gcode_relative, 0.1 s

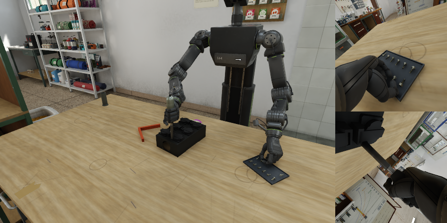R 752 -51 187, 96 -25 -10, 24 96 -16, 0, tips 31 55 86, 16 28 62, 5 26 63, -7 23 60, -17 23 59. L 559 336 3, 20 -28 -94, -81 -58 0, 4, tips 15 -28 90, 15 -52 91, 5 -37 62, -8 -34 56, -18 -33 50. Base. Camera 1338 426 577, -72 -55 -42, -59 81 -5

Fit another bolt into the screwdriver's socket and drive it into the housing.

T2 G91 G1 X0.0 Y0.0 Z-1.2 A0.0 B0.0 C0.0 S4.2
